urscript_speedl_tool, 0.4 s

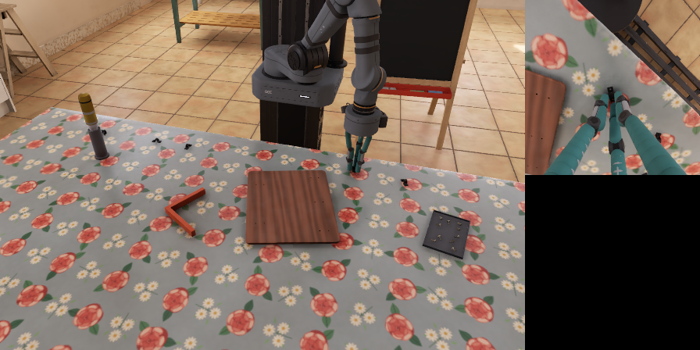R 282 747 1028, 0 100 0, 43 0 90, 15. Base. Camera 766, -1 60 80, 100 1 0

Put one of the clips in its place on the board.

speedl(in_tool([0.000, 0.000, -0.019, 0.00, 0.00, 0.00]), a=5)
rq_move(234)
set_base([0.000, 0.000, 0.000])
